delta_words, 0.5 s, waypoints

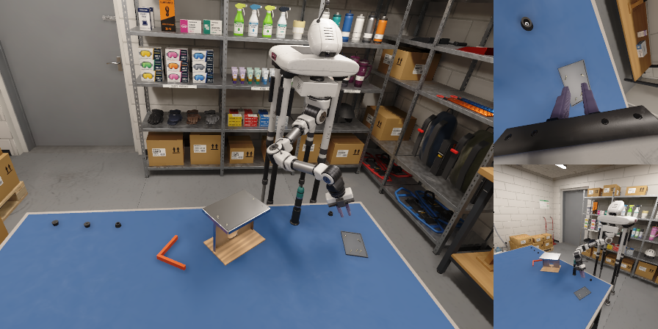R 500 804 1001, 47 88 -2, 87 -47 -15, 22. Base. Camera 1700, 3 50 87, 100 -7 0

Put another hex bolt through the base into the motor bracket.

R right 65 down 81 near 20 tipnear 9 ccw 32 tipleft 21 B500500500
